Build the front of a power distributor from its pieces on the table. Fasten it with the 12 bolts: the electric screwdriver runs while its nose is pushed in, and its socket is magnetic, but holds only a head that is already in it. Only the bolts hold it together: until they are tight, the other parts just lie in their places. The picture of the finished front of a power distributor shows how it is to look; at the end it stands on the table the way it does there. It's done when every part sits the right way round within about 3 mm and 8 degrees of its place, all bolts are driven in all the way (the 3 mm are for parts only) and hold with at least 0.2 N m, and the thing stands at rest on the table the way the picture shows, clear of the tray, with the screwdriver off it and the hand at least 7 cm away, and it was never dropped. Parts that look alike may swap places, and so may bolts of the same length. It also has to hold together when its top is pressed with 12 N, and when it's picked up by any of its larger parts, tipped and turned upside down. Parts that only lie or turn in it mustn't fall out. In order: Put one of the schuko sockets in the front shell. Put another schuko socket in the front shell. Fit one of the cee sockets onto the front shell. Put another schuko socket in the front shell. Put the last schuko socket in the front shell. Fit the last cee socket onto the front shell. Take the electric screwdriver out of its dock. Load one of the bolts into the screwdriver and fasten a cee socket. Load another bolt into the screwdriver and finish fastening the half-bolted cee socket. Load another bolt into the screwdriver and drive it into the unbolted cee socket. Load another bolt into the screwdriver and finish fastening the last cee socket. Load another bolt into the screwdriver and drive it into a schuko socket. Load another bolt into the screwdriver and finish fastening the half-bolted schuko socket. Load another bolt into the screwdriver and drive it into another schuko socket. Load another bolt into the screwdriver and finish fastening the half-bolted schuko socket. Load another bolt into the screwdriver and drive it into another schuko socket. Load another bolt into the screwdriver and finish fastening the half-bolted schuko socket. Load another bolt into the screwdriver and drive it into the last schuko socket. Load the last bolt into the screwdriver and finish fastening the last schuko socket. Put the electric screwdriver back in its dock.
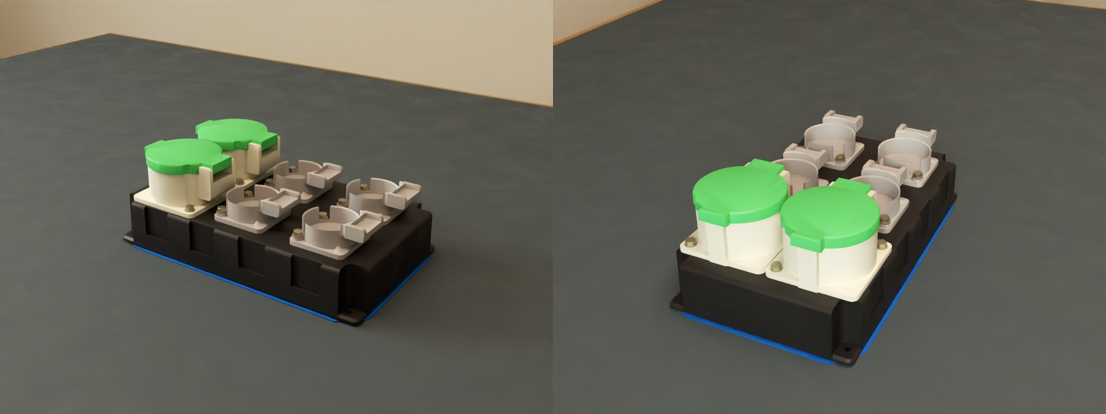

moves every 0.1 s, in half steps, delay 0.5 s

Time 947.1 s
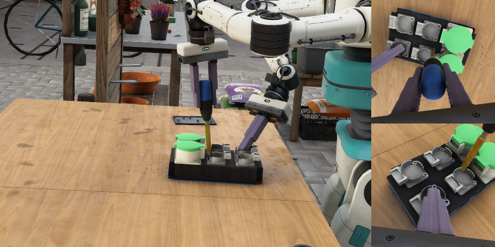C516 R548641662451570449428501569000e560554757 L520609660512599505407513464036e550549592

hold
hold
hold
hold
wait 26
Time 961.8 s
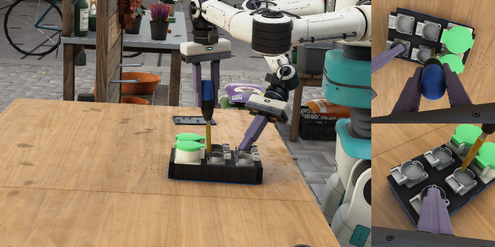C516 R548641662451570449428500569000e560554757 L521609661509599505407510464036e550548591

hold
hold
hold
hold
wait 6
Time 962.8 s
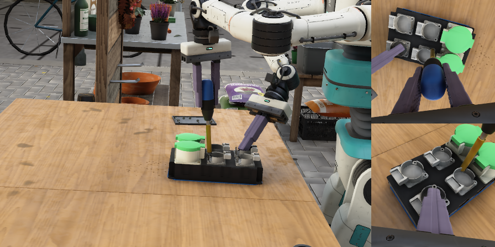C516 R548641662451570449428500569000e560554757 L521608661509599505407510464036e550548591

hold
hold
hold
hold
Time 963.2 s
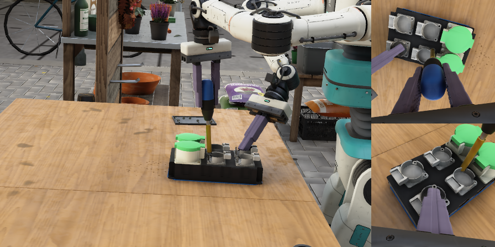C516 R548641662451570449428500569000e560554757 L521608661509599505407510464036e550548591

hold
hold
hold
hold
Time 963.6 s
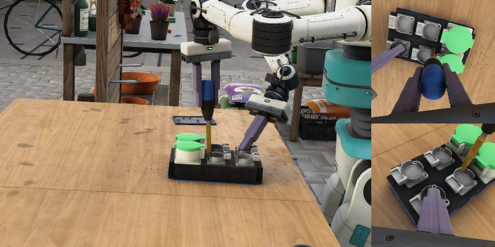C516 R548641662451570449428500569000e560554757 L521608661509599505407510464036e550548591

hold
hold
hold
hold
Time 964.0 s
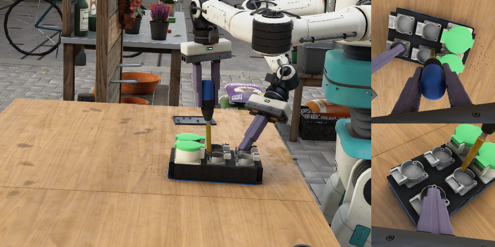C516 R548641662451570449428500569000e560554757 L521608661509599505407510464036e550548591

hold
hold
hold
hold
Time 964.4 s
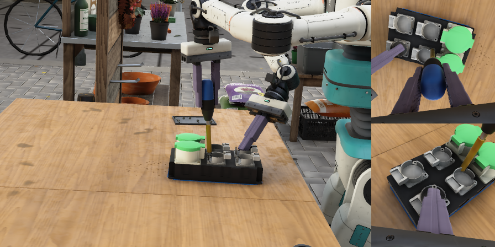C516 R548641662451570449428500569000e560554757 L521608661509599505407510464036e550548591

hold
hold
hold
hold
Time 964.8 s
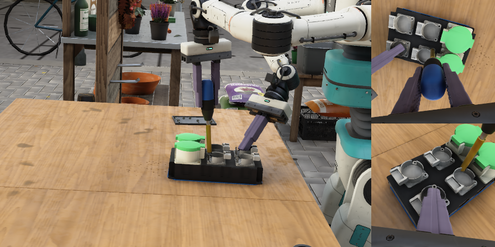C516 R548641662451570449428500569000e560554757 L521608661509599505407510464036e550548591

L501498502499500498500
L504500503498500501500
L504500503496500502500
L504500503
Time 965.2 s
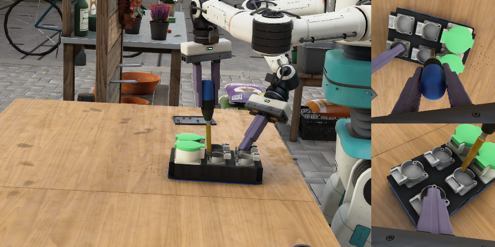C516 R548641662451570449428500569000e560554757 L521608661509599505407510464036e550548591

hold
L500500500499500498500
hold
hold
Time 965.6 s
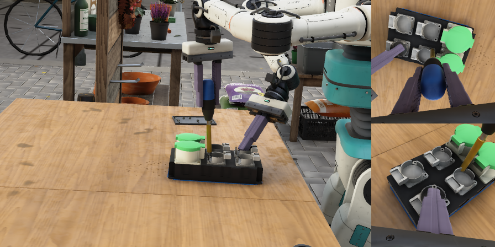C516 R548641662451570449428500569000e560554757 L521608661507600504407508464036e550548591

hold
hold
hold
hold
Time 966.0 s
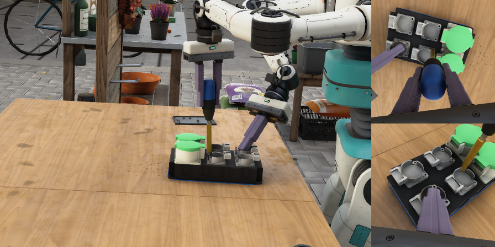C516 R548641662451570449428500569000e560554757 L522608661507600503407507464036e550548592

hold
hold
hold
hold
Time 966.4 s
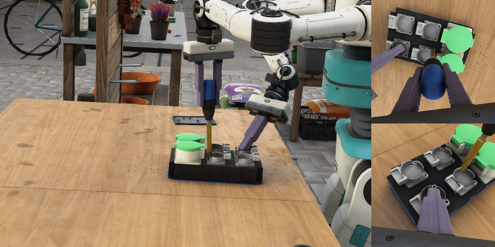C516 R548641662451570449428500569000e560554757 L522608661507600503407507464036e550548592

hold
hold
hold
hold
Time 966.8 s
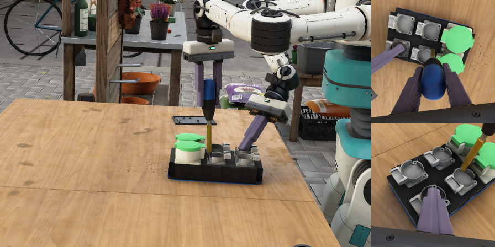C516 R548641662451570449428500569000e560554757 L522608661506600503407507464036e550548592

hold
hold
hold
hold
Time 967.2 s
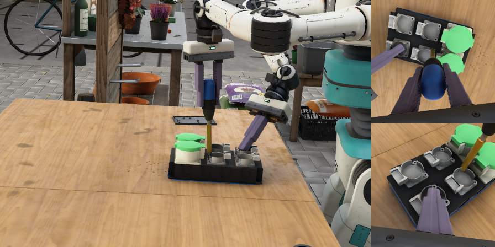C516 R548641662451570449428500569000e560554757 L522608661506600503407507464036e550548592

hold
hold
hold
hold
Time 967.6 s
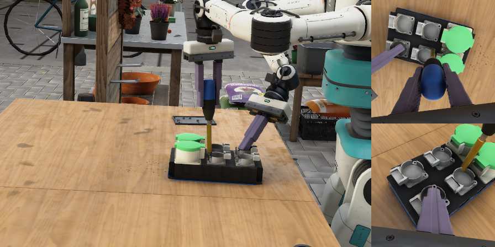C516 R548641662451570449428500569000e560554757 L522608661507600503407507464036e550548592

hold
hold
hold
hold
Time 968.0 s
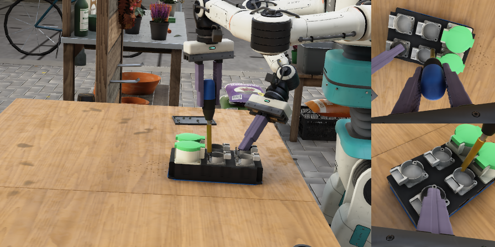C516 R548641662451570449428500569000e560554757 L522608661506600503407507464036e550548592

hold
hold
hold
hold
